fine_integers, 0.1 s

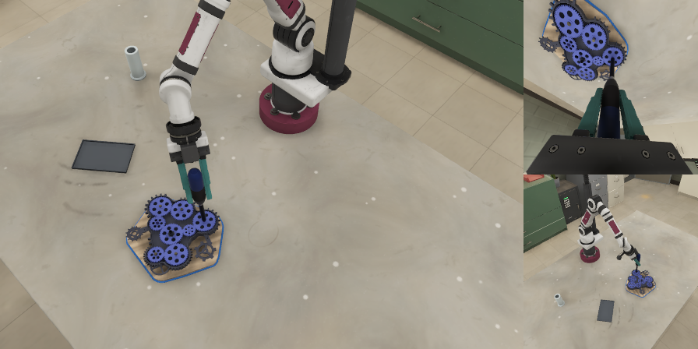R 427 106 157, 25 41 -88, -85 53 0, 30. Camera 731 574 1024, -42 -39 -82, -68 73 0
42669,10574,15703,-13044,23510,3337,2953

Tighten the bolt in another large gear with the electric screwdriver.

42667,10572,15404,-13045,23496,3330,1957
